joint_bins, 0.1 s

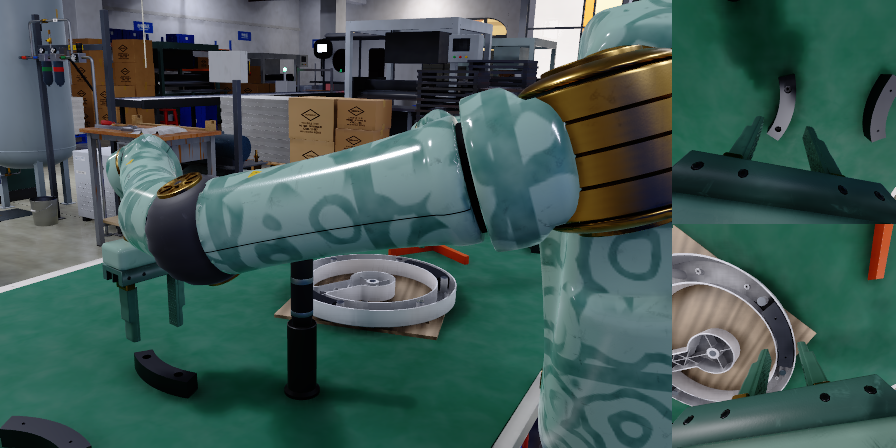R joints 76 68 -71 100 114 -106 88, 483 -401 97, -1 1 -100, -42 -91 0, 38. L joints 82 17 -68 57 104 -114 -114, 633 159 85, 0 0 -100, 13 99 0, 55. Torso joints 257. Base. Camera 33 648 417, 52 -82 -25, -84 -54 1

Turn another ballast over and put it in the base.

128 128 128 128 128 128 128 87 127 129 128 129 127 129 128 132 128 128 128 128
